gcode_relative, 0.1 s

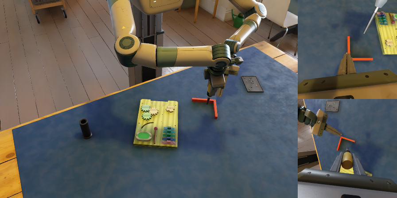R 608 -33 996, -25 25 -93, 86 -39 -34, 34. L 526 123 831, 33 -36 -87, -46 -87 19, 2. Base. Camera 1206 -673 1736, -64 34 -69, 47 88 0

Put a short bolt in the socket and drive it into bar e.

T1 G91 G1 X-1.4 Y4.1 Z0.4 A0.0 B0.0 C0.0 S0.3
T2 G91 G1 X1.4 Y-12.5 Z1.2 A0.9 B-2.4 C-2.2 S0.0
